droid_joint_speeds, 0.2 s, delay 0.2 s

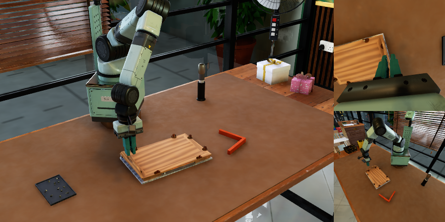R joints 38 51 -40 115 -119 -35 -65, 158 -441 116, 2 -3 -100, -82 -58 0, 11. Camera 485 -1601 875, -14 88 -45, 99 15 -2

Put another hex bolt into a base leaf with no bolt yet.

[0.29, 0.22, -0.26, -0.25, -0.39, -0.38, 0.01, 0.88]
